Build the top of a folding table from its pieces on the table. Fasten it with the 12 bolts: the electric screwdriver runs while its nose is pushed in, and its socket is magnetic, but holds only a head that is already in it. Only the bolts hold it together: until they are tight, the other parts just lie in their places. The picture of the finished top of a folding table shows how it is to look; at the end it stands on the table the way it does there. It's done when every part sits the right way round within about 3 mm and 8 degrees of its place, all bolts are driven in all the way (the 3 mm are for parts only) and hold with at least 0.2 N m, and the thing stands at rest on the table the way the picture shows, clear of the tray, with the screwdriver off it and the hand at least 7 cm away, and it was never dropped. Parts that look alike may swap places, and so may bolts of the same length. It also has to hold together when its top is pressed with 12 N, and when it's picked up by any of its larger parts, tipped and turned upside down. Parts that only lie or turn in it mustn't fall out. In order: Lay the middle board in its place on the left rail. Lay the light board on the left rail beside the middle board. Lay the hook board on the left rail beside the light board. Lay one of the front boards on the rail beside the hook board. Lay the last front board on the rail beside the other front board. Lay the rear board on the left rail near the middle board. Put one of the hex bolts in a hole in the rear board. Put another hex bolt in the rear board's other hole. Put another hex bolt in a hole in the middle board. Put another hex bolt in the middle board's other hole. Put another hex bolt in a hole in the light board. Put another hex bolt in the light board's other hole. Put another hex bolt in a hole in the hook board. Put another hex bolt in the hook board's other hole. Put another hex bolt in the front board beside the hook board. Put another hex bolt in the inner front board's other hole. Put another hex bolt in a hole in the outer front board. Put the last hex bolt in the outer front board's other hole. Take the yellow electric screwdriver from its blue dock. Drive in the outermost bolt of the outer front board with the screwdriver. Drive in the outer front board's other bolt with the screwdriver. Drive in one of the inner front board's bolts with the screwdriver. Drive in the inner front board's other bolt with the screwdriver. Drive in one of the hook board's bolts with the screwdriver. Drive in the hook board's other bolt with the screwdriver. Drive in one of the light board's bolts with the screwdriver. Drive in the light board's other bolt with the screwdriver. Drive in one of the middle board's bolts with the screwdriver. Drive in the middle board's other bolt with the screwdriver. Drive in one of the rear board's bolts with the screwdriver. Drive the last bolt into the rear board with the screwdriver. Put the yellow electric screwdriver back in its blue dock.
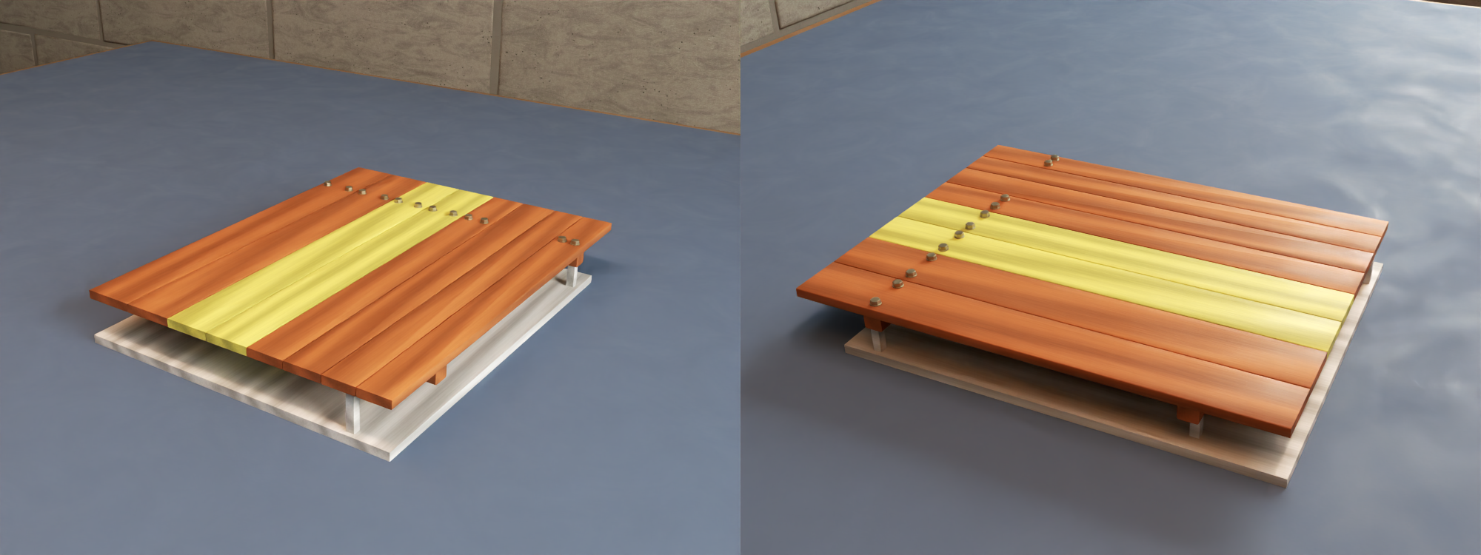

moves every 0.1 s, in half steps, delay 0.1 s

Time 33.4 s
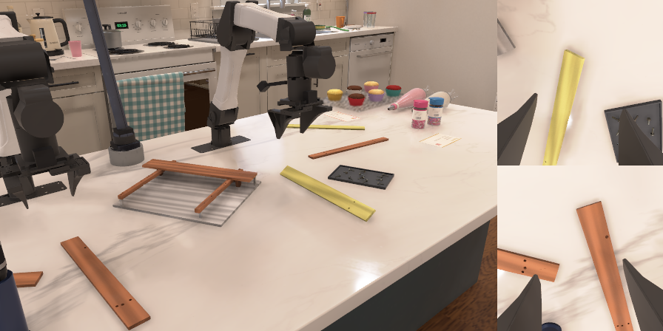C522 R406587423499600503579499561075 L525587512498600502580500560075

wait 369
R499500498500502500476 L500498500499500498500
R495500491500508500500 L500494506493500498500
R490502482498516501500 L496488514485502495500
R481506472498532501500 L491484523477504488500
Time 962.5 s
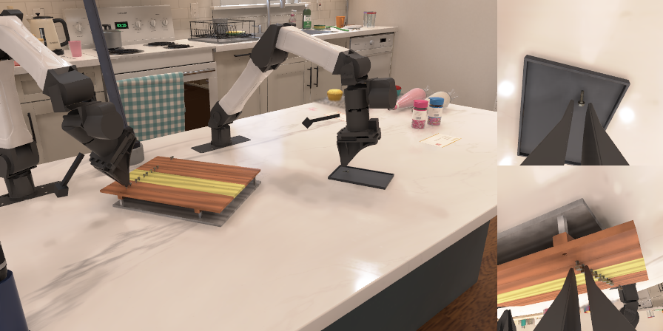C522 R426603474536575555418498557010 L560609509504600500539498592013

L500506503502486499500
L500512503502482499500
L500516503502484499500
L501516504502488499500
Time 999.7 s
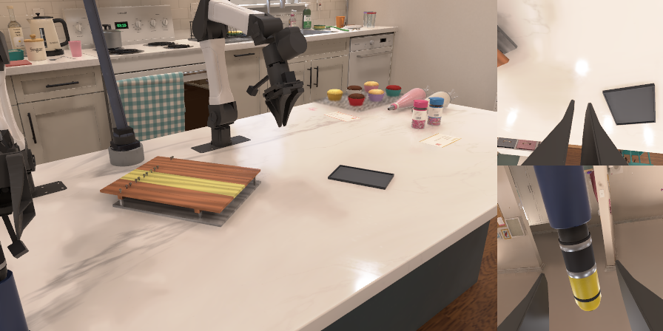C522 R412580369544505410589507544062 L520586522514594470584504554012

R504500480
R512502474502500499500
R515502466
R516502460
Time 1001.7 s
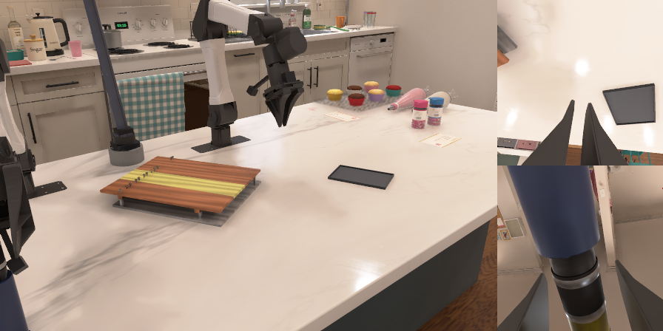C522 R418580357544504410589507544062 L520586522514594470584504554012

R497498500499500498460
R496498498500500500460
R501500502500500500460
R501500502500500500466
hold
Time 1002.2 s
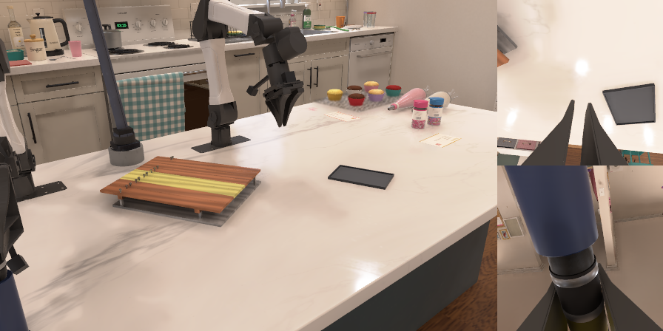C522 R418579357544504410589506545031 L520586522514594470584504554012

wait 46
R499482498496500498500 L497502497501500502497
R502442499486500493500 L488504489500502506500
R504410499481500490500 L479506476498506513500
R499392496481500490500 L465508459494510521497
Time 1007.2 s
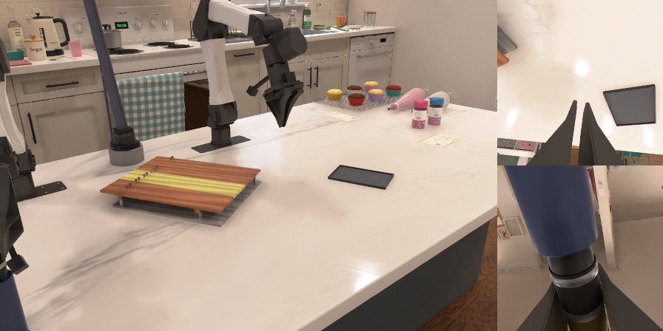C522 R418578357545503410589506545031 L519587521512595470584506553008

R499380493481500490500 L453512443494510529500
R505364493 L436514429493512538506
R505354496 L427514421493512541500
R502350499 L420514419495512544500
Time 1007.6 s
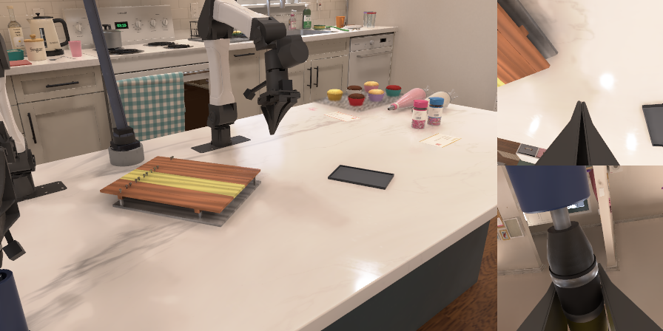C522 R418570357544504410589506545031 L509589509489593466585527546002

R497352497 L417514421497512545500
R503354500 L409514425499512548500
R501358502 L407512432502512548500
R502364506 L406510433504510547500
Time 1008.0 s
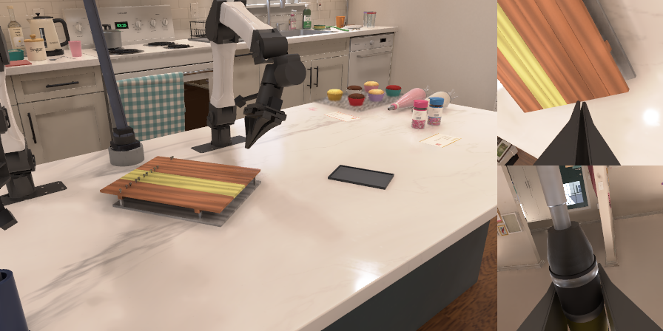C522 R418557357544503410589506545031 L494591497462586466578550539002

R506372513 L407510438506510547500
R512388526 L412514447507510544500
R517402541481498490500 L424518455506508537500
R524410556480494489500 L440522467505504530500
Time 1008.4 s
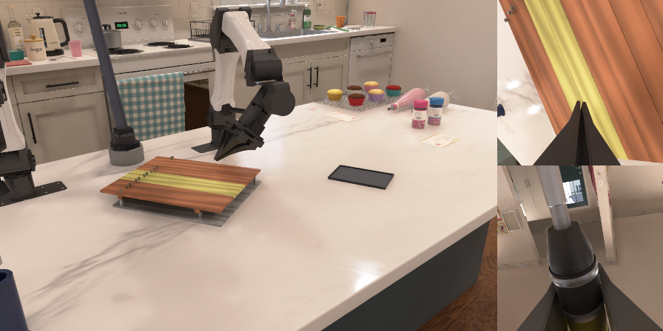C522 R419548359544503410589506544031 L476593485434571473561570536002

R532418570480486489500 L459522477503502519500
R542428583480474489500 L478520490503500510500
R550436594482464489500 L489518496
R552440606482458489500
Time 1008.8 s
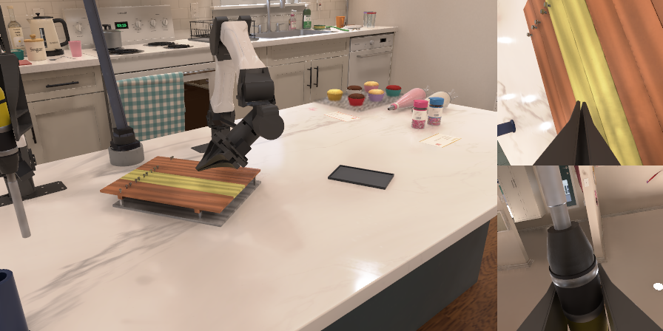C522 R425544372553502415585506553031 L468596481424561477551577537002

R548442614481454487500
R542442619483454486500
R536442619484454487500
R529446617484454487500
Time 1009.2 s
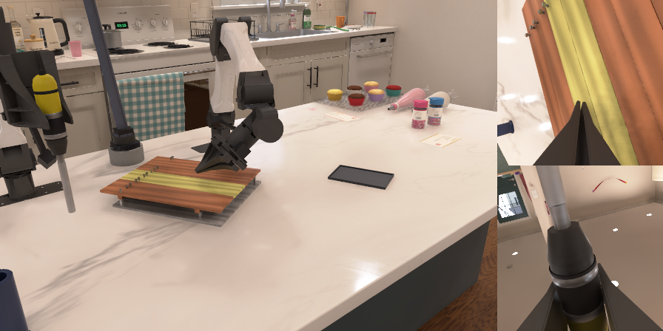C522 R436545397578501438562504578031 L467597481424561477551577537002

R524454617484454487500
R517462618485454489500
R511466620485454489500
R502468622485456489500
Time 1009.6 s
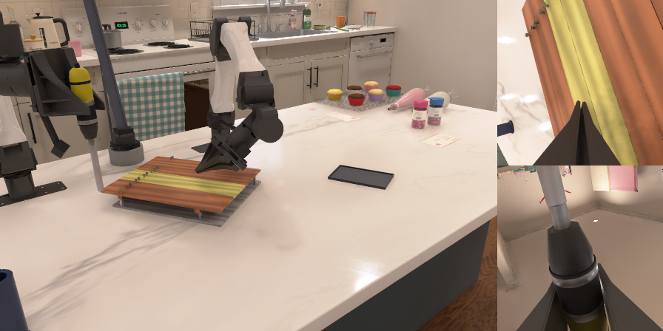C522 R440546417592501462538504592031 L467597481424561477551577537002

R498474623488456489500
R494480619488456489500
R490490617488456489500
R483496615489456491500
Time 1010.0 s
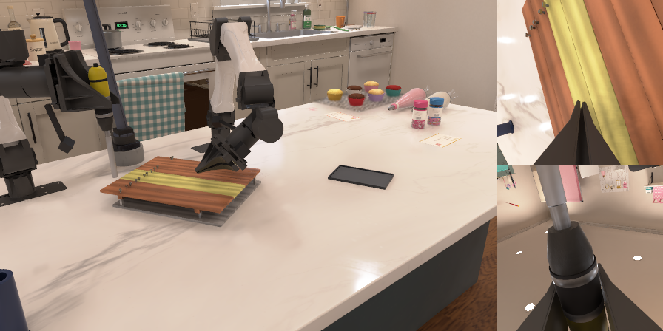C522 R440549441600500491509503600031 L467597481424561477551577537002

R478498609489458491500
R475500593489464491500
R480508572491472492500
R488514547493480492500
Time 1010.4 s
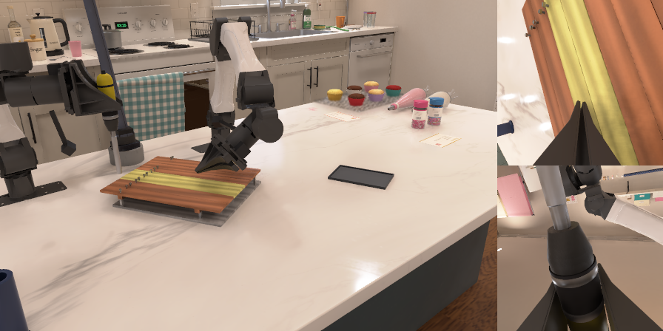C522 R435556464598500522478503598031 L467597481424561477551577537002

R494514524493488492500
R497504508
R500492503
hold
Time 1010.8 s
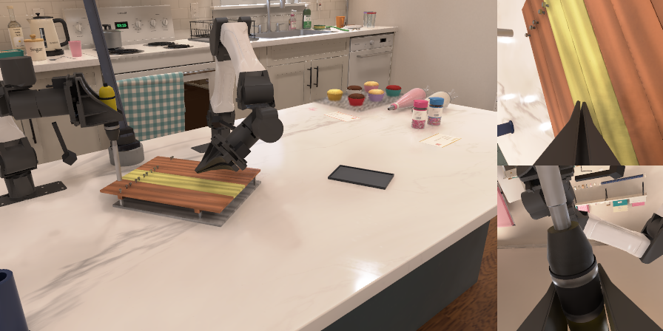C522 R433563468596501528472501596031 L467597481424561477551577537002

hold
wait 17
R502478496
R502480493489502491500 L497506500
R501486492 L497512500
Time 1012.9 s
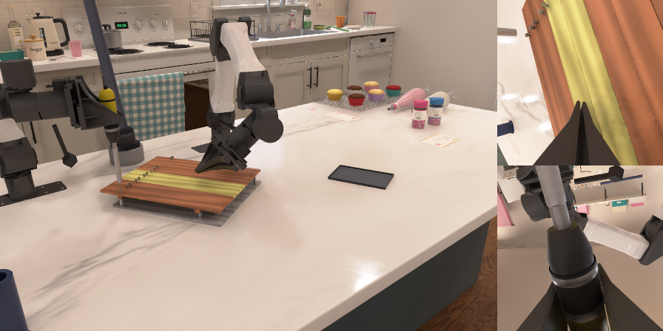C522 R433563469596501528472501596031 L467597481424561477551577537002

R501492492 L496518501
R501496492 L497522503502500499500
R502498493493500492500 L498522501
R500494494 L500522503502500499500
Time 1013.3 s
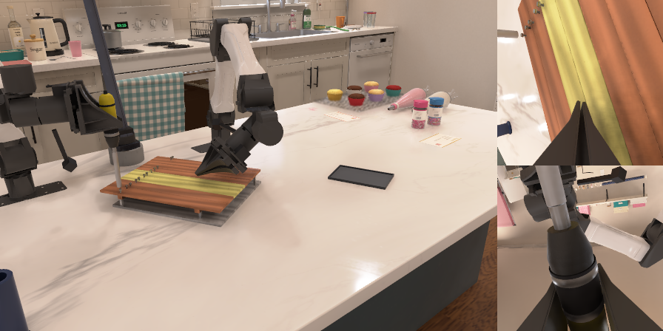C522 R432566468596501528472501596031 L467599481425561477551577537002

R502490496493500495500 L500524503503500497500
R502492496 L500524503503502495500
R502494496497500497500 L505526503
R503494500 L507532505503502492500
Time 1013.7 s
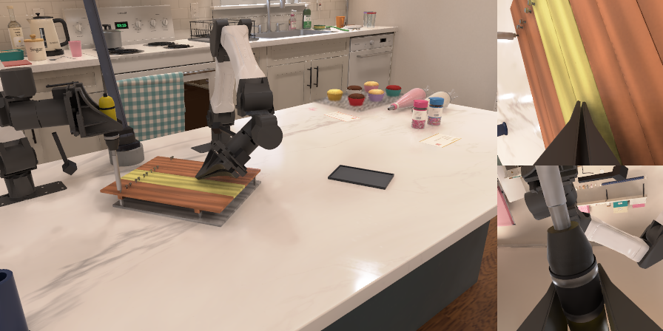C522 R432567467596500528472502596031 L468602481425562477552577538002

R503494503 L505538506
R498494501 L510540505504502489500
R496494501
R497494497 L508542506
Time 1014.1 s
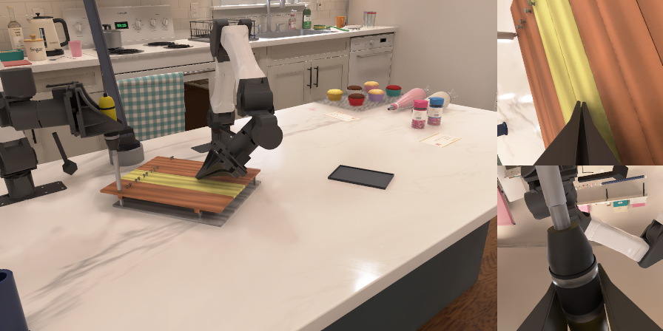C522 R433567468596500528472502596031 L467602481425562477552577538002

R500494494
R502494493
R505496493
R506496495
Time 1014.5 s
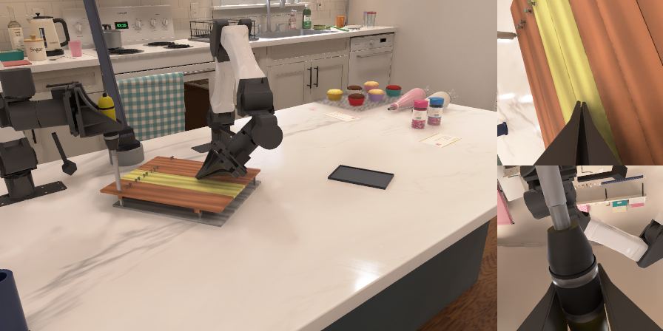C522 R432567467596500528472502596031 L467602481425562477552577538002

R506496498
R503496500
R501496504
R498496501
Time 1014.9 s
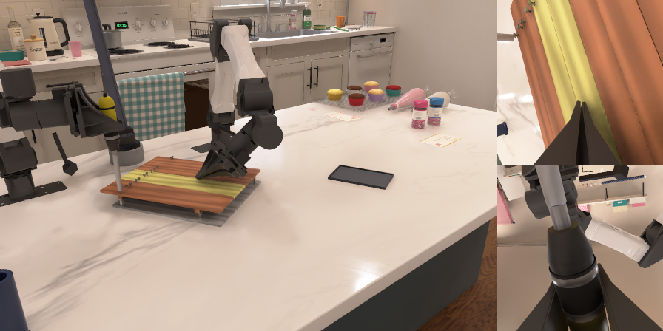C522 R433567467596500528472502596031 L467602481425562477552577538002

R496496495
R498496494
hold
hold
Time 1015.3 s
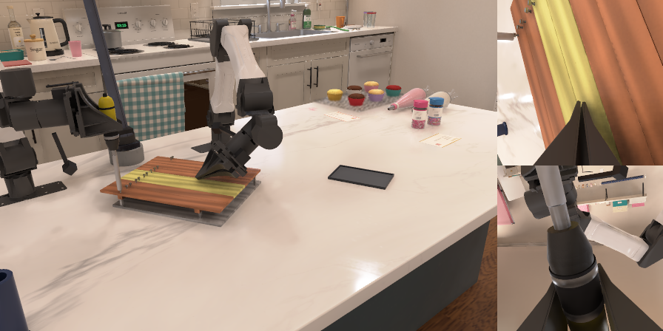C522 R432567467596500528472502596031 L467602481425562477552577538002

hold
hold
hold
hold
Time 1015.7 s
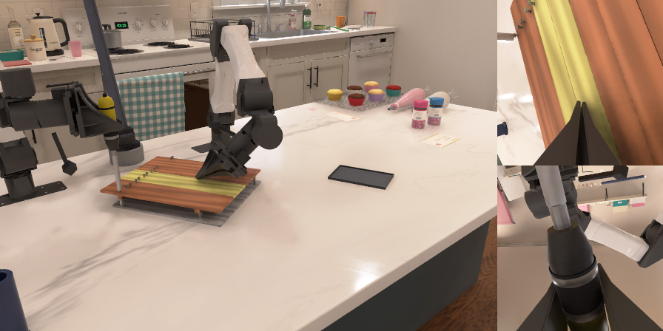C522 R432567467596500528472502596031 L467602481425562477552577538002

hold
hold
hold
hold
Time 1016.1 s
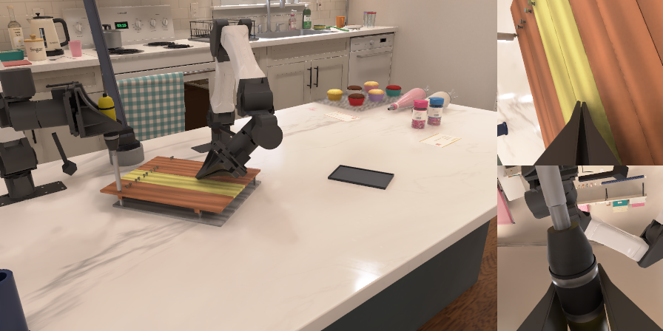C522 R432567467596500528472502596031 L467602481425562477552577538002

hold
R500496500
R500494506
R497492508
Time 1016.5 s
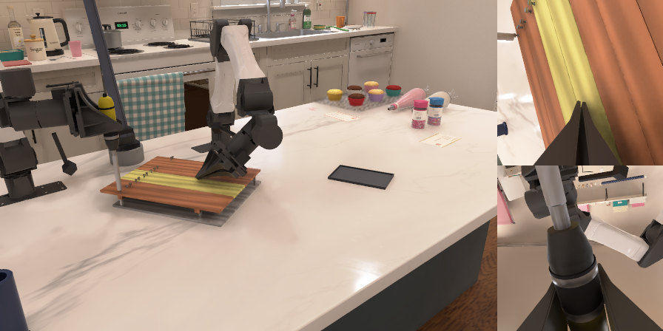C522 R432567467596500528472502596031 L467602481425562477552577538002

R495492507497500497500
R497492500
R500492494
R506492495
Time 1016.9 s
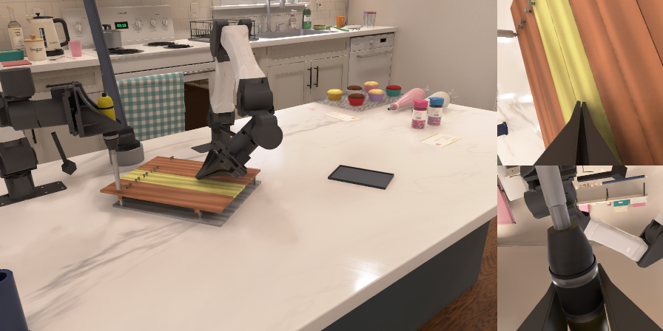C522 R432567468596500527473502596031 L467602481425562477552577538002

R510492497
R510494502
R504494505
R498492504
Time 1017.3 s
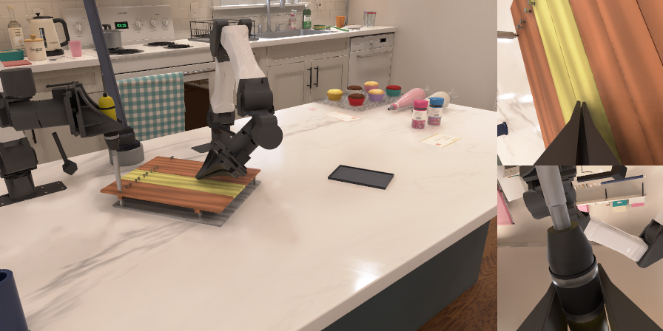C522 R433567468596500528472502596031 L467602481425562477552577538002

R494488502
hold
R503488497
R506488495
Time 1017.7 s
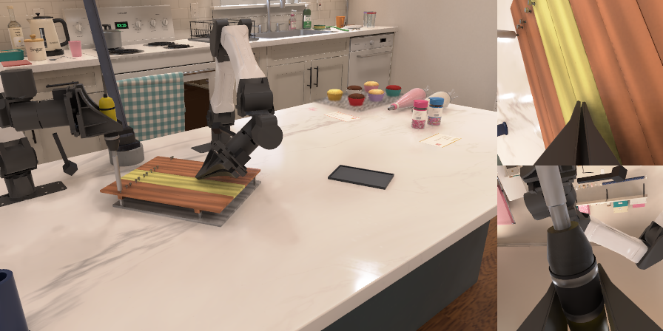C522 R432568468596500527473503596031 L467602481425562477552577538002

hold
hold
hold
hold
